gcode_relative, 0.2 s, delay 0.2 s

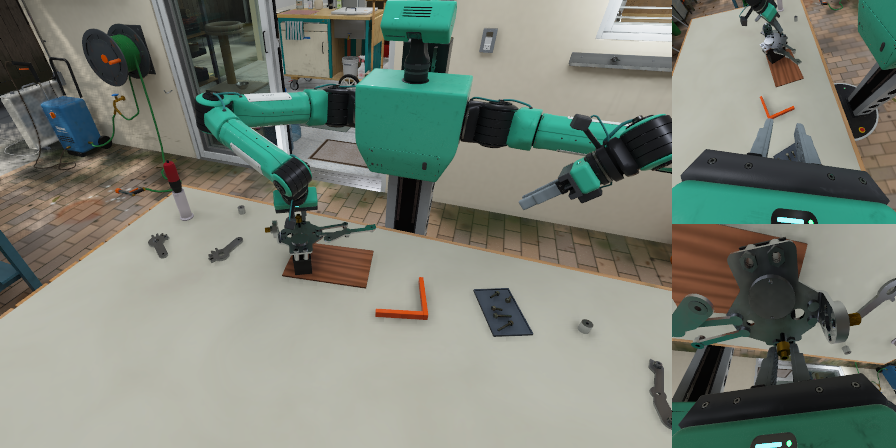R 456 -222 910, -41 -22 -88, 47 -88 0, 19. L 475 328 1097, 0 -71 -70, -94 24 -25, 32. Base. Camera 1177 195 1510, -73 -31 -61, -37 93 -3

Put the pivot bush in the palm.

T1 G91 G1 X0.0 Y0.8 Z-4.8 A0.0 B0.0 C0.0 S10.9
